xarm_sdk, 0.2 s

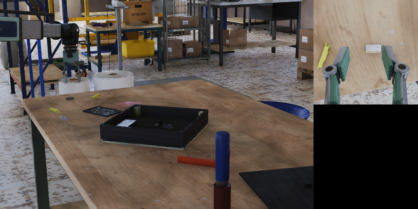R 560 425 101, -4 -16 -99, -98 22 0, 49. Base. Camera 32 -1948 583, 36 90 -25, 93 -38 -2
arm.set_servo_cartesian([560.3, 424.5, 100.6, 179.8, -9.4, -102.7])
arm.set_gripper_position(434)
base.move(0.0, 0.0, 0.0)

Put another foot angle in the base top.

arm.set_servo_cartesian([550.8, 458.5, 69.6, 180.0, -9.9, -101.2])
